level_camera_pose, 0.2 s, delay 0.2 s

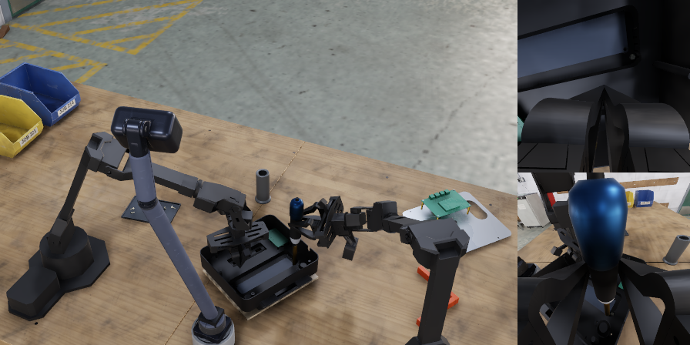R 70 1104 1171, -89 33 32, 34 1 94, 29. L -72 1228 1152, -2 100 1, -94 -2 -34, 0. Camera 1282, -1 63 78, 100 2 0
R518776543411533532534501594029 L482807538498600501406498466000

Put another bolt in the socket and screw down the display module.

R518776543411532532534501594024 L482807538498600501406499466000
